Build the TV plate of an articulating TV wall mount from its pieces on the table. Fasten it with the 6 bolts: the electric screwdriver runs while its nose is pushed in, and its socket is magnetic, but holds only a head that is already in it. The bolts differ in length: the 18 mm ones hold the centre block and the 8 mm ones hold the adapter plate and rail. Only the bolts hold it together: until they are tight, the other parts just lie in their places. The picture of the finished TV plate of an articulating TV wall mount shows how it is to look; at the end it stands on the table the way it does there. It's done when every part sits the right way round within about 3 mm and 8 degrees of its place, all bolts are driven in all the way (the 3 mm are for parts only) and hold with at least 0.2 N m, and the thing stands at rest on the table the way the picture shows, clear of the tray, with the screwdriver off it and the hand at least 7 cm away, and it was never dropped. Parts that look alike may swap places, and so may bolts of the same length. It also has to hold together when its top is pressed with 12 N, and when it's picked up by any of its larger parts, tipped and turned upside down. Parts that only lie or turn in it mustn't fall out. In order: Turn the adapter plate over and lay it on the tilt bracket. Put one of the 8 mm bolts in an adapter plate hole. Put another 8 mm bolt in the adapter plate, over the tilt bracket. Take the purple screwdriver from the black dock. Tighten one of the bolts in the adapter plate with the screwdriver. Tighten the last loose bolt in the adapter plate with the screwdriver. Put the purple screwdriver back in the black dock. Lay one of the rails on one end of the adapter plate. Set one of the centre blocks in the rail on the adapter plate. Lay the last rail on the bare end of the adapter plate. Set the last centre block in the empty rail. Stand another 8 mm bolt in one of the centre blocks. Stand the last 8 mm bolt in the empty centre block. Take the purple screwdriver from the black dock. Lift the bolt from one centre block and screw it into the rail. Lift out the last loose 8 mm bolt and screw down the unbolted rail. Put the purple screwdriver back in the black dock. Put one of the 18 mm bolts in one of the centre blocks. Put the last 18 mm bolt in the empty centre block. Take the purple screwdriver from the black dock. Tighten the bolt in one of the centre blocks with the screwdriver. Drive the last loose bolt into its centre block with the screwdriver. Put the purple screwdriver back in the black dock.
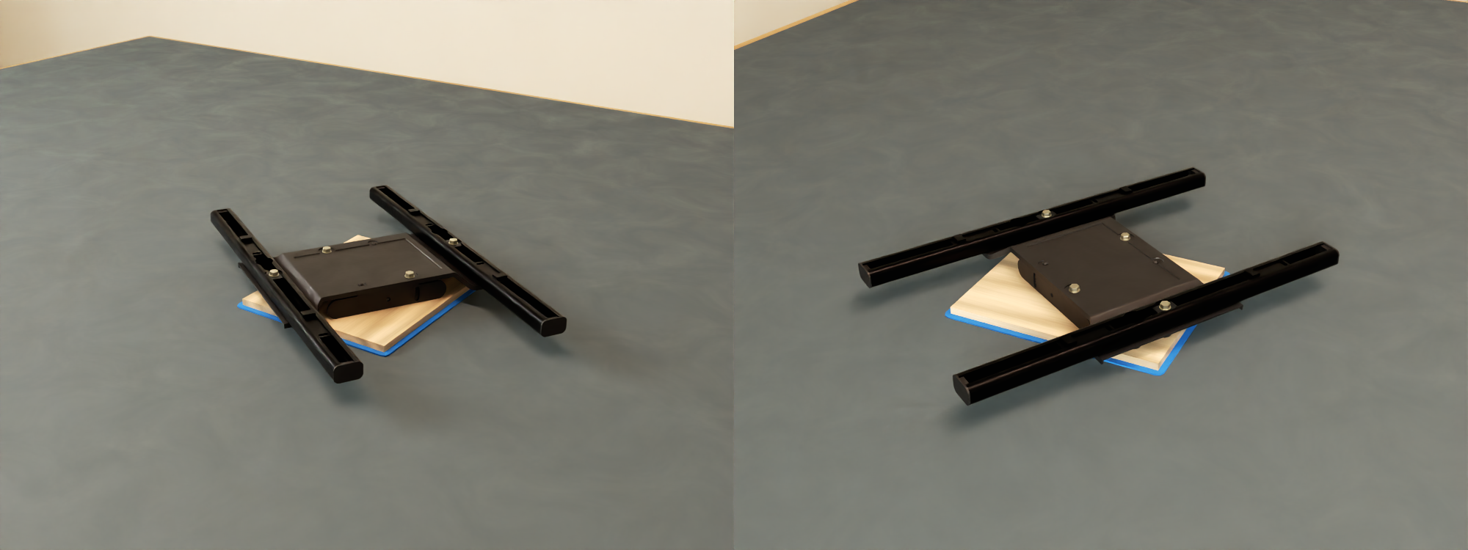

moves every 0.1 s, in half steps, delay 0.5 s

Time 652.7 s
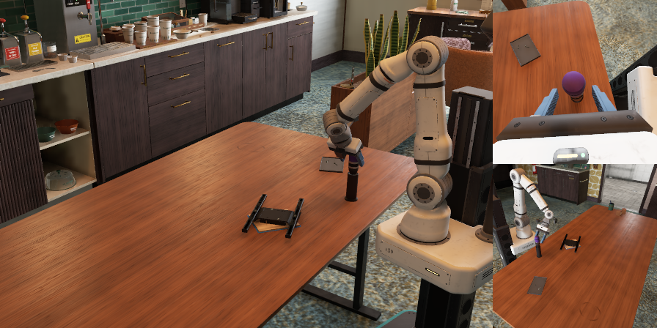C523 R595696718539579547577500437066e629585652

hold
hold
hold
R500500500500500500460
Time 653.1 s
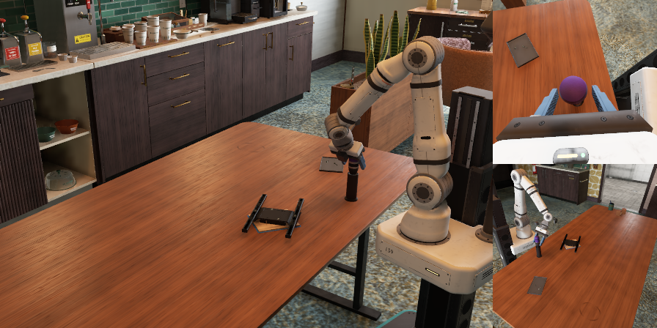C523 R597699720539579548578500437066e627586654

R500500500500500500460
R500500500500500500460
R500500500500500500460
R500500500500500500460
R500500500500500500460
R500500500500500500490
R500500500500500500490
R500500500500500500490
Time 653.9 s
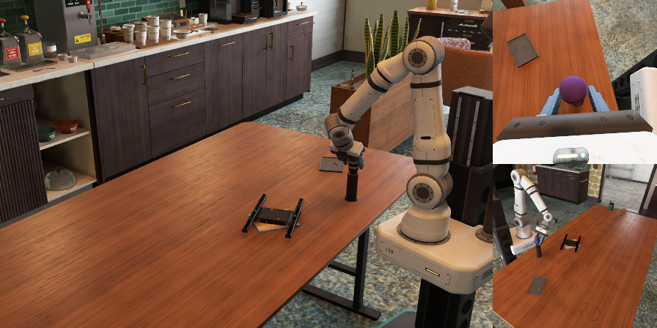C523 R597699720539579548578500437047e627586654

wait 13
R500496500
R500486500
R500470500
R500450500
R499432498
R498416501
R498414501
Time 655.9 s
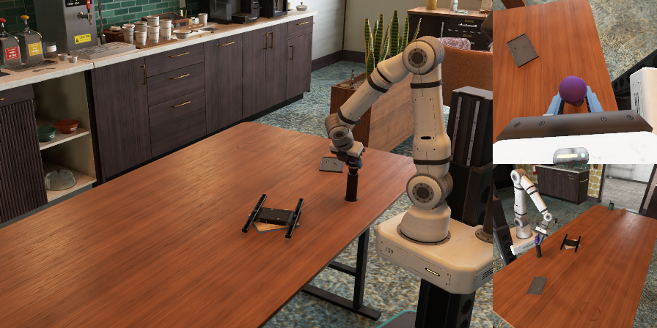C523 R597699720539579547578500437037e627586654

R499420503
R497434499502500499500
R492452496502498499500
R478472489502492499500
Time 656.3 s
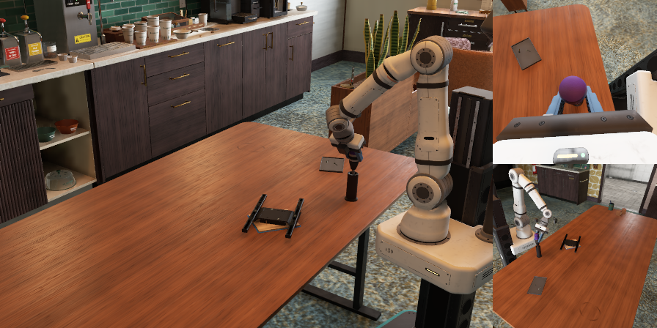C523 R597688720539579547578500437037e635584648

R456488482500484500500
R432498472500474500500
R409500463500466500500
R396498455502462499500
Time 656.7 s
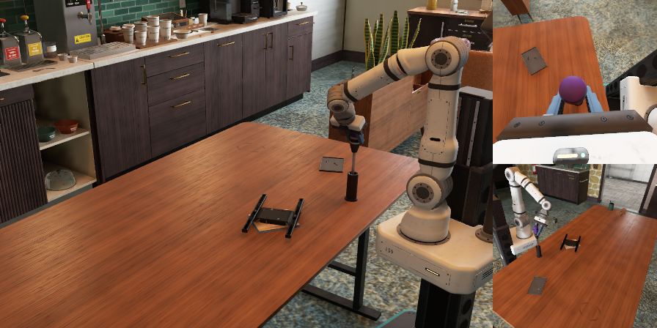C523 R597673720539579548578500437037e642584644

R392496453500460500500
R395498454500458500500
R398500454501458502500
R398504454501458502500
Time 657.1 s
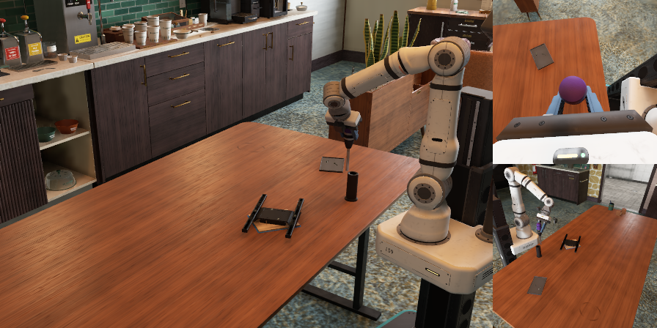C523 R586671716532579553585500448037e640584645

R393508455500460500500
R393514455500460500500
R393520455500460500500
R395524454501458502500
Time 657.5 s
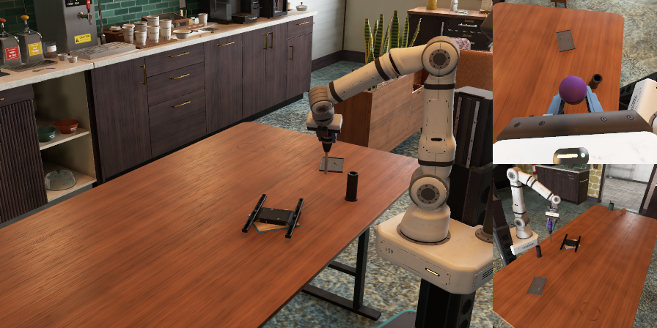C523 R568671708519578559595499470037e636584646

R396526455501458502500
R399528456501460502500
R402530456500460500500
R406528458500462500500
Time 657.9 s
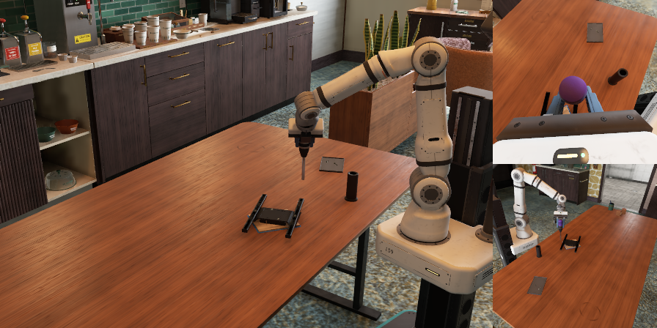C523 R544673698500578563600499501037e624586647

R420524465498468501500
R440522473499476503500
R463526485501484502500
R481528494
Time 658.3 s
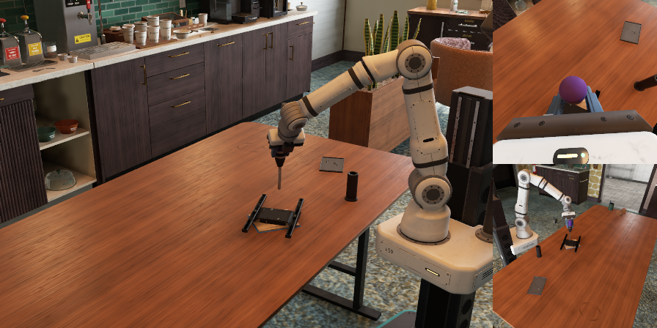C523 R526678691484578561597499526037e616587647

R494526499500498500500
R502516499
hold
hold
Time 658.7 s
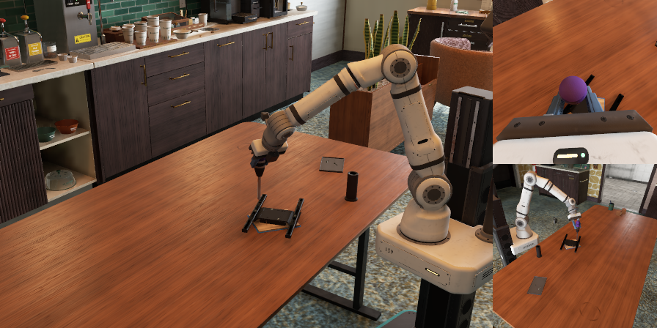C523 R508684683470577556588500548037e605591646

hold
hold
hold
hold
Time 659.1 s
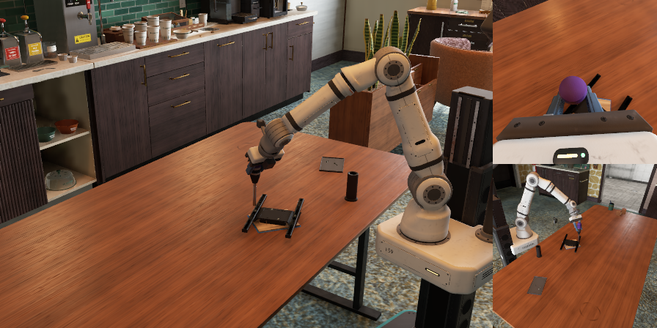C523 R507689683469577555587500549037e602592646

hold
hold
hold
hold
hold
hold
hold
hold
R500498500
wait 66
R502500499
R503502501497500499500
R503506501496498498500
R500506500
R499506498
hold
R500498500498500501500
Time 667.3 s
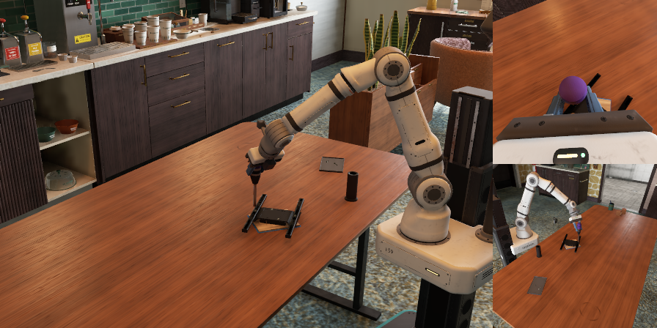C523 R507689683469577555587500549037e602592646

hold
hold
R502498499
hold
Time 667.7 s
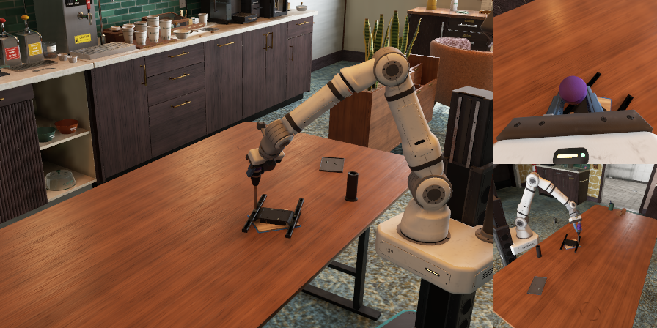C523 R507691683470579554587500550037e601592647

hold
R500500500
R501502502
R501504502
R500504500
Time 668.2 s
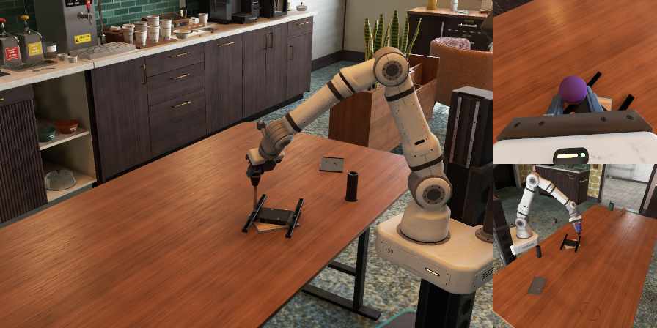C523 R507691683469579553587500550037e602592647

R500504500
R500504500
R502504499
R502504499
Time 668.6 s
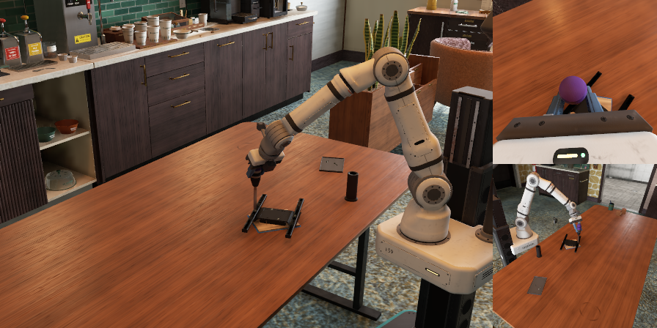C523 R507692683469579553587500550037e601592647

R502506499
R500506500499500498500
hold
hold
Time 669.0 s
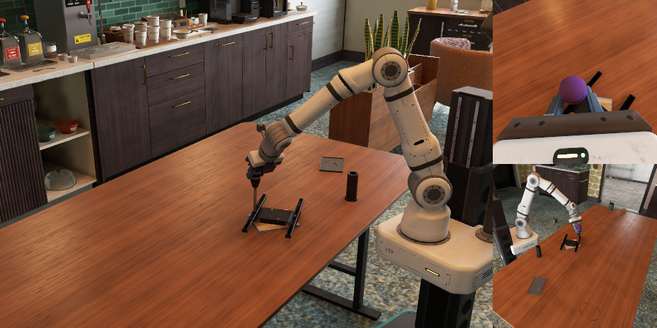C523 R507693683469579553587500550037e601592647

hold
hold
hold
hold
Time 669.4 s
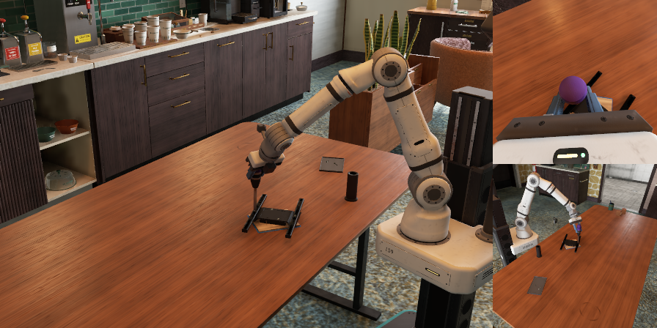C523 R507693683469579553587500550037e600592647

hold
hold
hold
R500506500
hold
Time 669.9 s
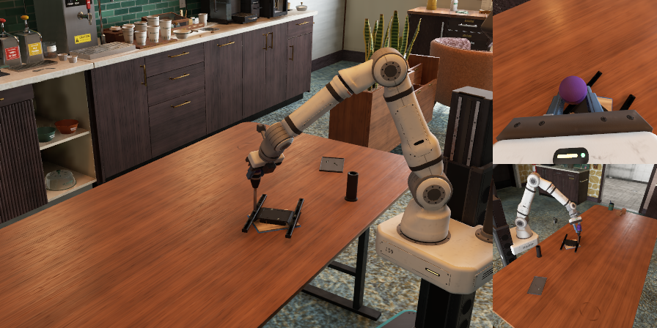C523 R507693683469579553587500550037e600593647

hold
hold
hold
hold
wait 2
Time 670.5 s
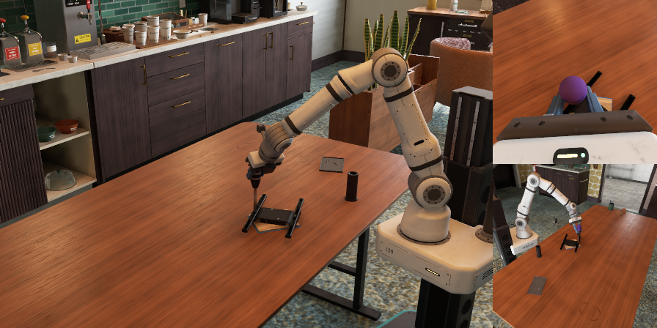C523 R507693683470579553587500550037e600593647

hold
hold
hold
hold
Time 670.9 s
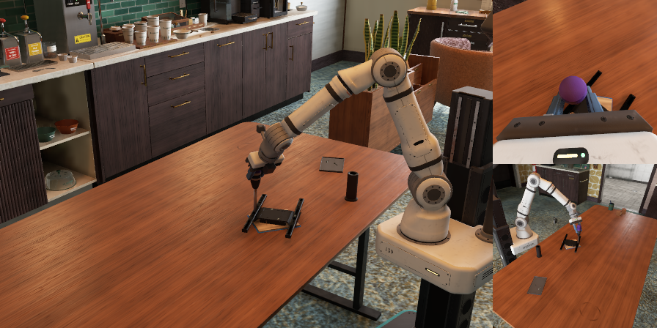C523 R507693683470579553587500550037e600593647

hold
hold
hold
R500502500
R500500500
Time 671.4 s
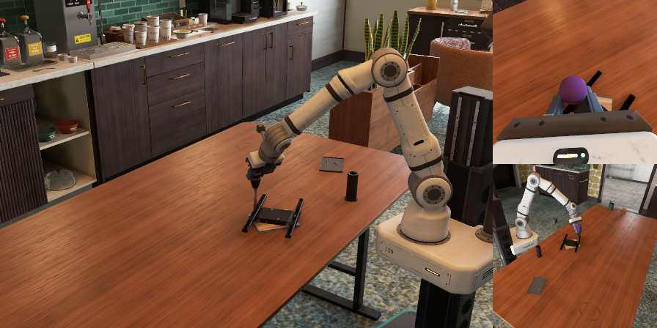C523 R507693683470579553587500550037e600593647

hold
R500498500
hold
hold
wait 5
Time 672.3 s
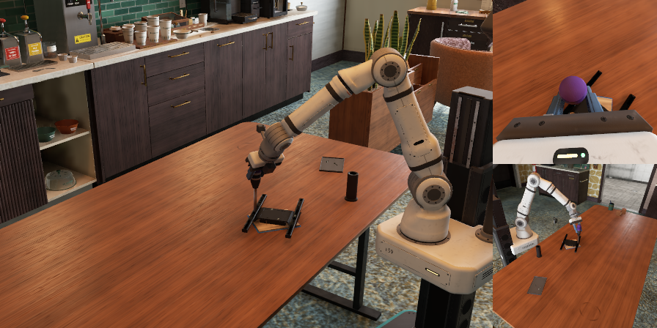C523 R507693683470579553587500550037e600593647

hold
hold
hold
hold
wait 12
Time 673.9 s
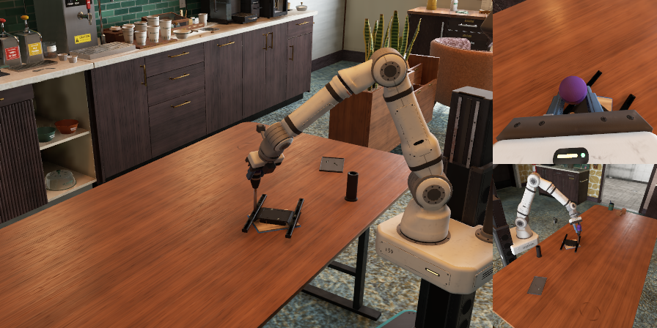C523 R507693683470579553587500550037e600593647

hold
hold
hold
hold
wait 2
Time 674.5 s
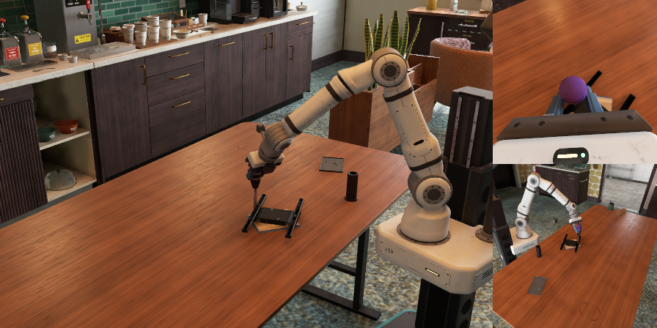C523 R507693683470579553587500550037e600593647

hold
R500494500
R501490502
R501486502
R500484500
R500486500
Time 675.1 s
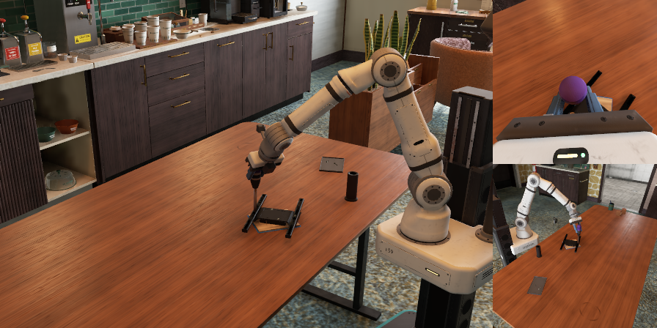C523 R507693683470579553587500550037e600593647

R501490497
R501494494
R498496490
R496496483
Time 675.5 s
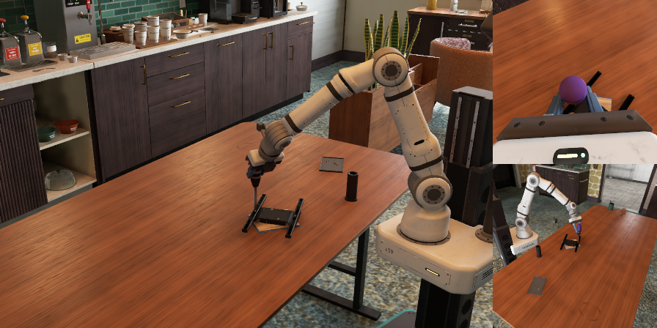C523 R507691683470579553587500550037e601592647

R494496477
R497498478
R497498482
R499498491
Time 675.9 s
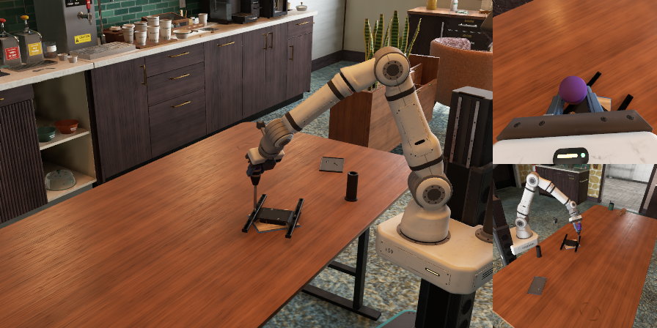C523 R507690683470579553587500550037e602592647

hold
hold
hold
hold
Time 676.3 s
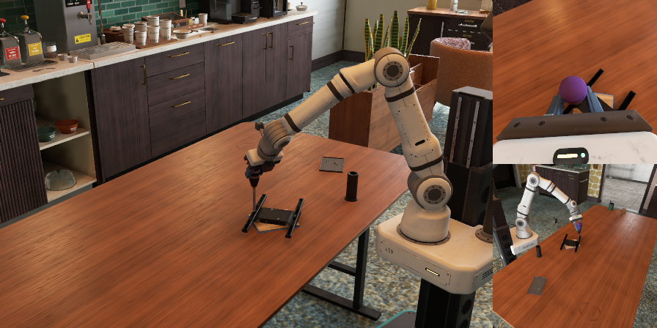C523 R506690679470579553587500550037e601592646

hold
hold
hold
hold
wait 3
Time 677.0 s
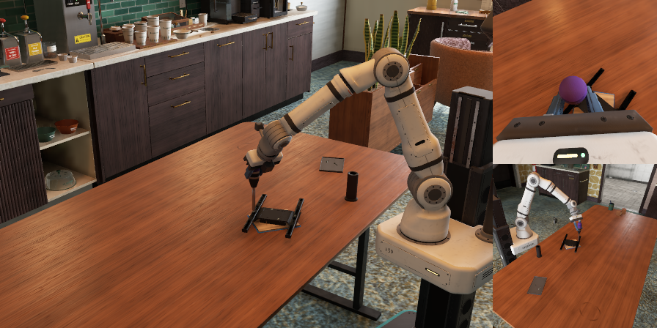C523 R505690678470579553587500550037e601592645

hold
hold
hold
hold
hold
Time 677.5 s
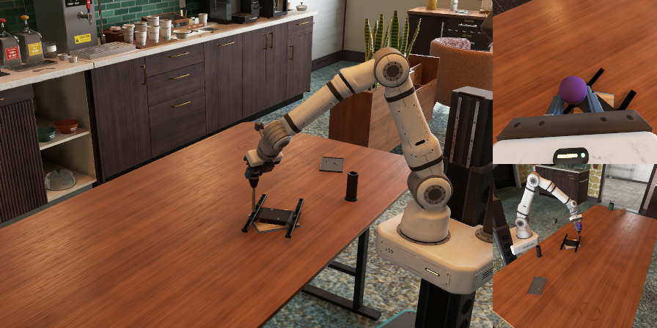C523 R505690678470579553587500550037e601592645

hold
hold
hold
hold
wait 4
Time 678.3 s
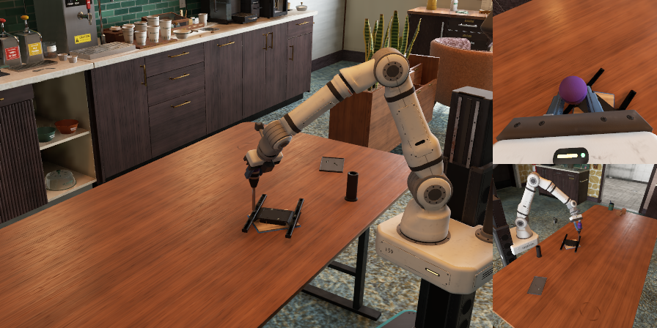C523 R505690678470579553587500550037e601592645

hold
hold
hold
hold
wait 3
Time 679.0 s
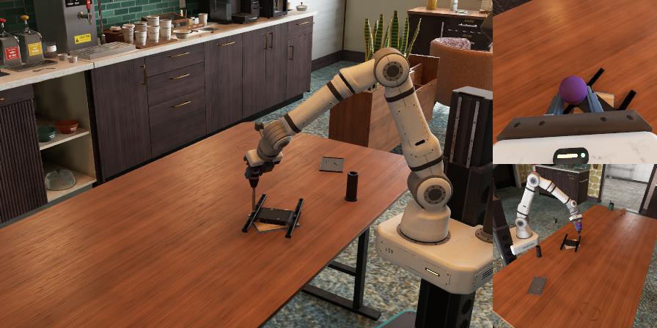C523 R505690678470579553587500550037e601592645

hold
hold
hold
hold
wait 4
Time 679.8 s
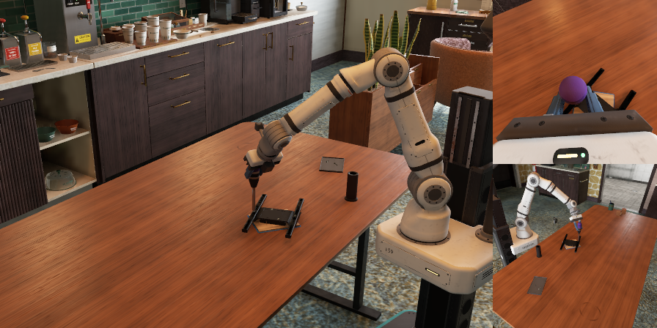C523 R505690678470579553587500550037e601592645

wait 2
R502500499
R499502498
R499506498
R499508498
R500508500
R500508500
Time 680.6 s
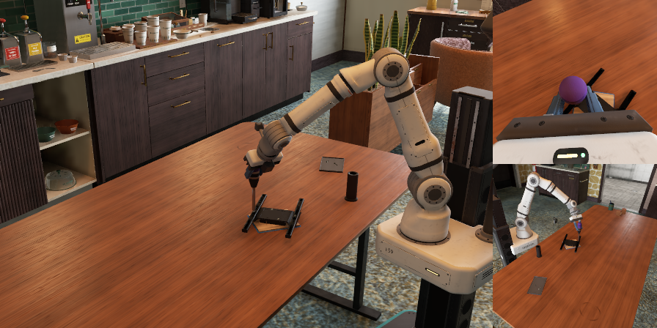C523 R505690678470579553587500550037e601592645

R500508500
R502508499
R502506499
R503506501
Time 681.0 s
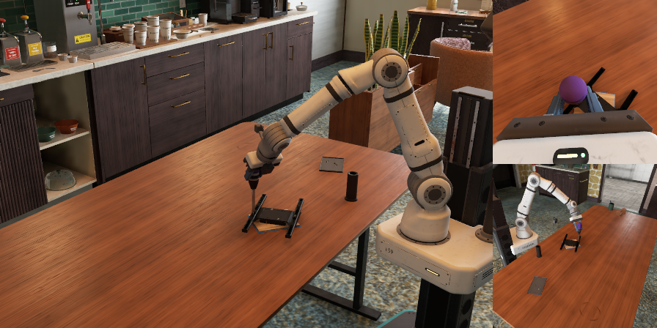C523 R505692678470579553587500550037e600593645

R503508501
hold
hold
hold
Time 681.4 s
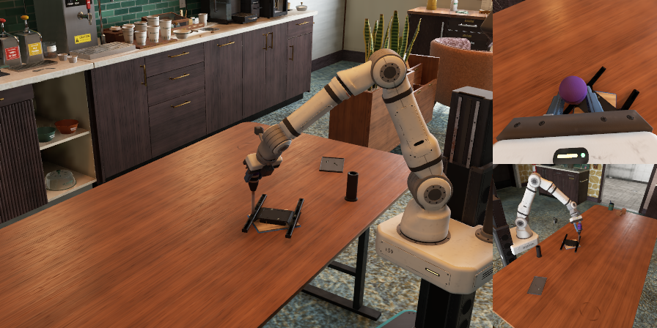C523 R505693678469579553587500550037e599593645

R500498500
hold
hold
hold
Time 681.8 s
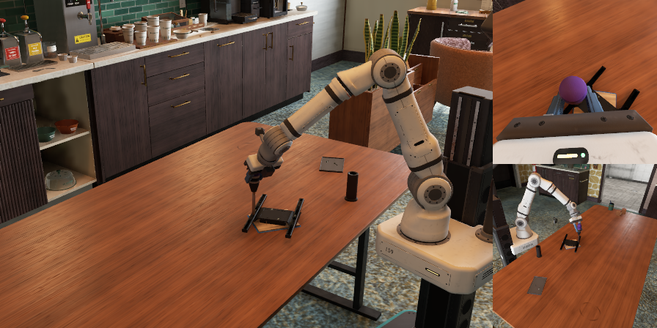C523 R506694678469579553587500550037e599593645

hold
R500500500
R500504500
R500508500
R500510500
R500508500
R500504500
hold
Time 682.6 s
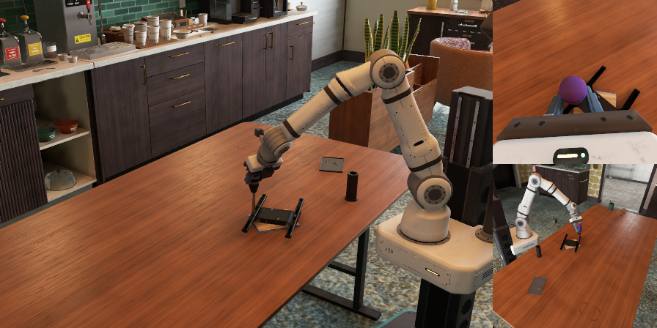C523 R505695678470579553587500550037e598593645

hold
R500506500
hold
hold
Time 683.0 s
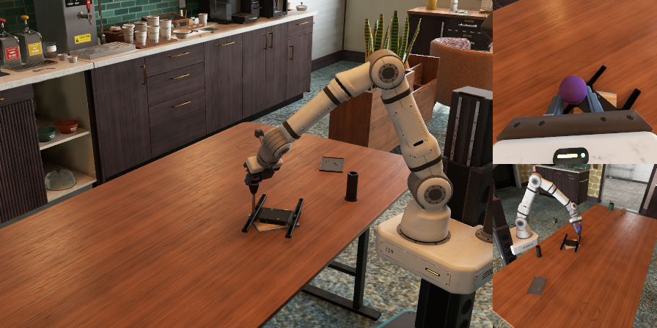C523 R505695678470579553587500550037e598594645

R500506500
hold
hold
hold
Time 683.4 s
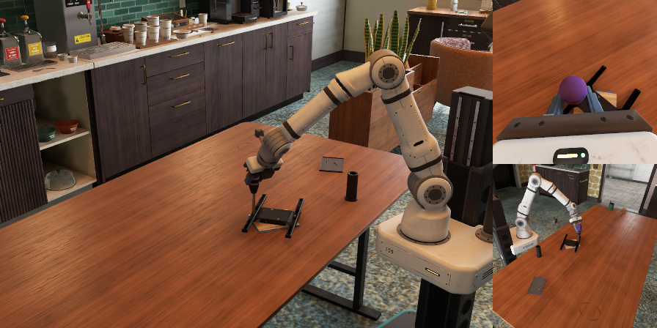C523 R505695678469579553587500550037e598594645

R498506501
hold
hold
R500506500
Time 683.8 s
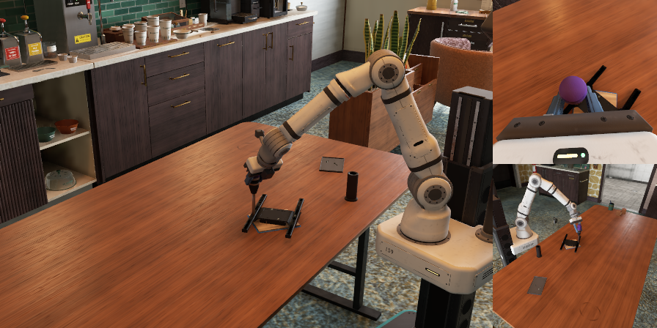C523 R505696678469579553587500550037e598594645

hold
hold
hold
hold
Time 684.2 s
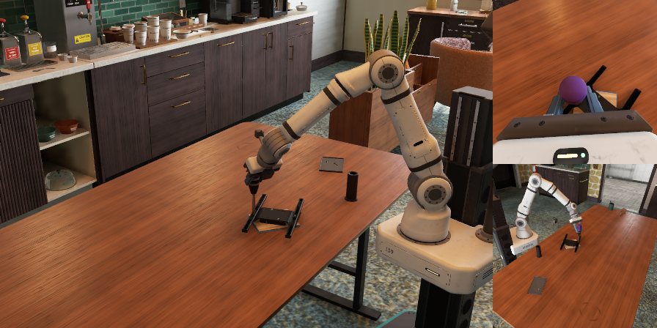C523 R505696678470579553587500550037e598594645

hold
R500506500
hold
hold
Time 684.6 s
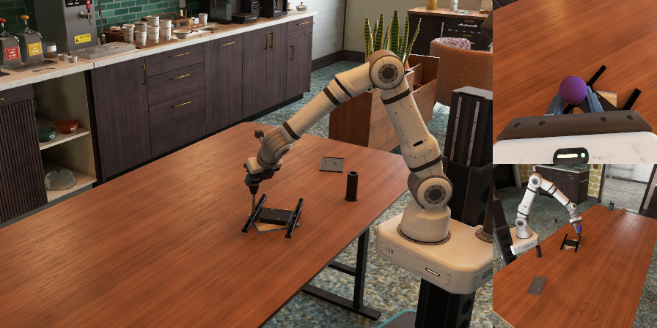C523 R505696678470579553587500550037e598594645

hold
R500506500
hold
hold
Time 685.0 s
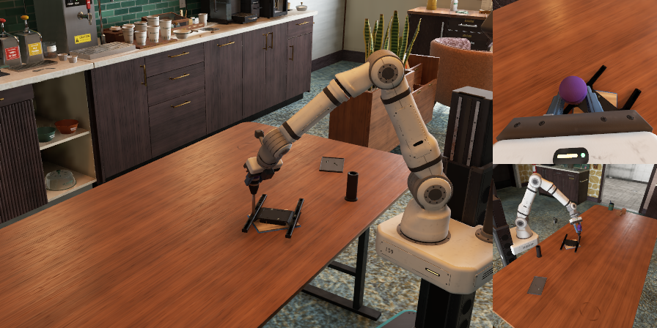C523 R505696678470579553587500550037e598594645

hold
hold
R500506500
hold
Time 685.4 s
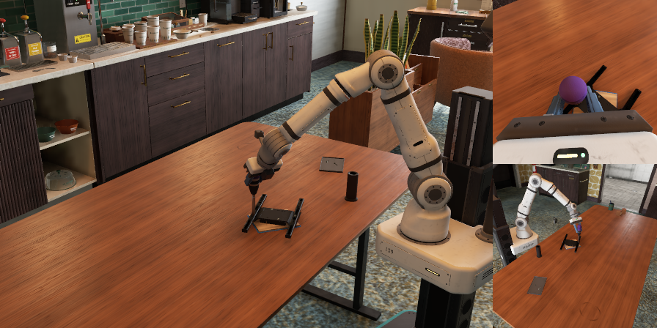C523 R505696678469579553586500551037e598594645

hold
hold
R500508500
hold
R500506500
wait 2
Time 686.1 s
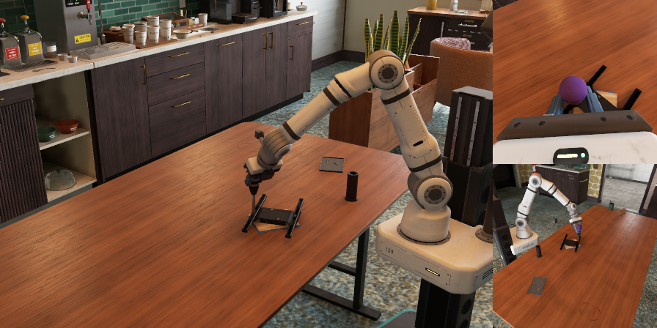C523 R505696678469579553587500550037e598594645

hold
hold
hold
hold
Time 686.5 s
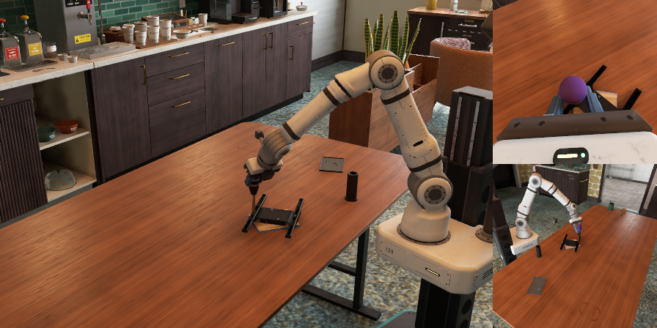C523 R505696677469579553587500550037e597594645

hold
R501504502
R501500502
R499498503500496500500
R500500500500492500500
R500500500500490500500
R500502500500490500500
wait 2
